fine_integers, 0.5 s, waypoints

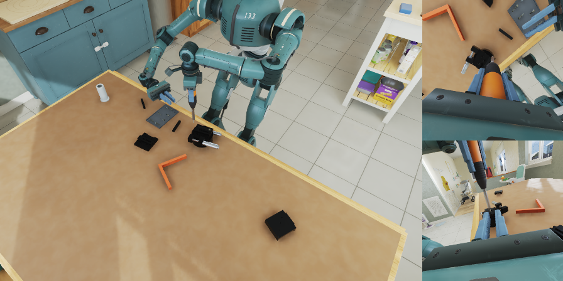R 482 -103 140, 14 99 -3, 99 -14 0, 13. L 480 35 246, 0 0 -100, -81 -58 0, 36. Base. Camera 1117 650 1019, -50 -40 -77, -63 78 0
48153,-10284,13977,-13342,-11548,-12976,1274,47987,3537,24597,27914,-14402,12,3550,0,0,0

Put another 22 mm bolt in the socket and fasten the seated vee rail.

48143,-10292,13987,-13319,-11540,-12991,1274,47846,5179,23777,26182,-17363,-9,2567,0,0,0
